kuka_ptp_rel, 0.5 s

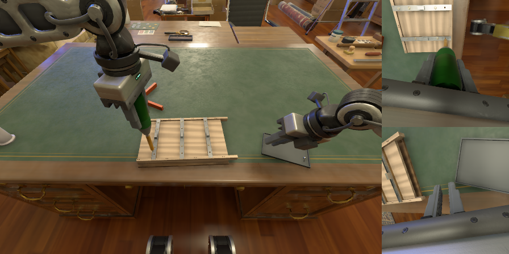R joints 46 77 -60 125 -104 59 50, 389 -244 78, 29 33 -90, -1 -94 -35, 13. L joints 99 39 -89 116 -80 93 -25, 371 116 204, -1 0 -100, -98 21 0, 37. Torso joints 359. Base. Head 0 50. Camera 117 0 468, 64 0 -77, 0 -100 0

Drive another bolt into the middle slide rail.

R: PTP_REL {A1 1.71, A2 1.94, A3 0.70, A4 -3.50, A5 1.71, A6 13.43, A7 10.35}
R: GRIP(8.7)
L: GRIP(0.0)
